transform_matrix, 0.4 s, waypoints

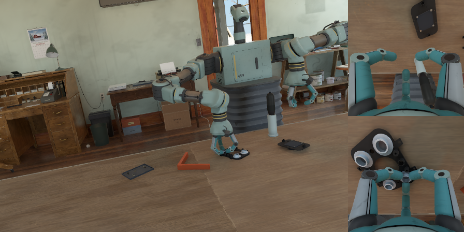R 467 -283 766, 0 0 -100, -51 -86 0, 16, tips 0 -16 132, 14 8 132, -14 8 131. L 480 60 918, 0 0 -100, 49 -87 0, 44, tips 0 30 133, 26 -15 132, -26 -15 132. Base. Camera 1575 -577 1247, -97 9 -24, 13 98 -15
right matrix: 0.858 -0.514 -0.001 0.467 -0.514 -0.858 0.002 -0.283 -0.002 -0.001 -1.000 0.766; gripper: 0.016; thumb: 0.000 -0.016 0.132; index: 0.014 0.008 0.132; middle: -0.014 0.008 0.131
left matrix: 0.869 0.495 0.001 0.480 0.495 -0.869 -0.001 0.060 0.000 0.001 -1.000 0.918; gripper: 0.044; thumb: 0.000 0.030 0.133; index: 0.026 -0.015 0.132; middle: -0.026 -0.015 0.132
base: 0.000 0.000 0.000

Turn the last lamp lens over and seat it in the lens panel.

right matrix: 0.858 -0.514 -0.001 0.467 -0.514 -0.858 0.002 -0.283 -0.002 -0.001 -1.000 0.765; gripper: 0.031; thumb: 0.000 -0.024 0.133; index: 0.020 0.012 0.133; middle: -0.021 0.011 0.133
left matrix: 0.869 0.495 -0.001 0.480 0.495 -0.869 -0.001 0.059 -0.001 0.000 -1.000 0.918; thumb: 0.000 0.031 0.133; index: 0.026 -0.016 0.132; middle: -0.026 -0.014 0.132
